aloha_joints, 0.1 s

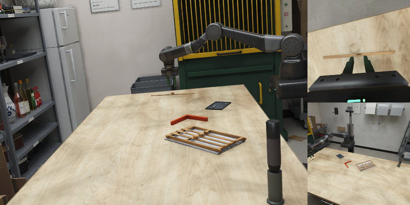R joints 19 83 20 -10 76 81, 758 -347 826, -2 -16 -99, -99 13 0, 30. Torso joints 479. Base. Camera 596 2094 1312, 12 -96 -24, -99 -9 -11
[0.331, 1.441, 0.350, -0.174, 1.318, 1.405, 0.27, 0.479, 0.000, 0.000, 0.000]

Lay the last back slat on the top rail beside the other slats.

[0.331, 1.445, 0.346, -0.173, 1.318, 1.405, 0.24, 0.479, 0.000, 0.000, 0.000]
